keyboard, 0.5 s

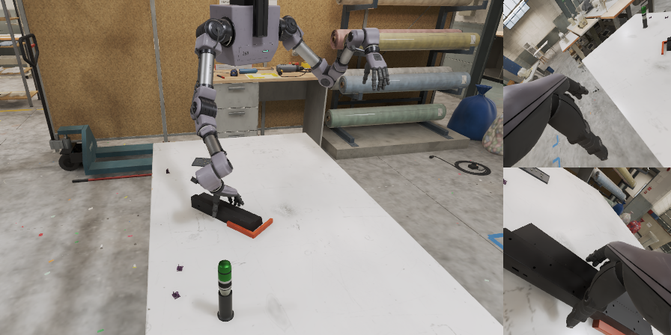R -98 795 1204, 0 100 0, 60 0 80, 96, tips 15 -12 123, 26 106 124, 5 107 125, -16 106 122, -39 101 104. L 548 371 1598, 0 100 0, -18 0 98, 96, tips 15 12 123, 26 -105 124, 5 -106 125, -16 -106 122, -40 -102 103. Base. Camera 831, 1 45 89, 100 -2 0

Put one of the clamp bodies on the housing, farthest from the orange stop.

R> d1 r13
